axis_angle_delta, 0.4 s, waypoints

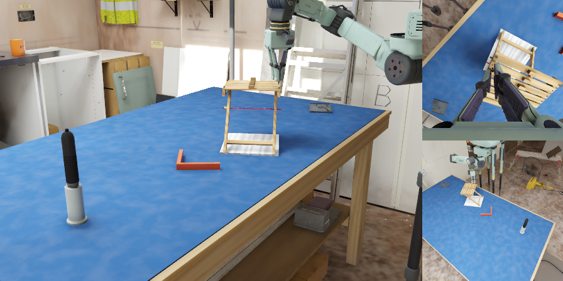R 590 186 245, 2 -3 -100, 62 78 -1, 5. Base. Camera -122 1554 529, 56 -77 -32, -81 -58 -1

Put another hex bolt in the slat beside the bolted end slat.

position: -0.2 0.1 -0.5; rotation: -0.58 0.82 0.00 0.5; gripper: 0.0
base: 0.0 0.0 0.0
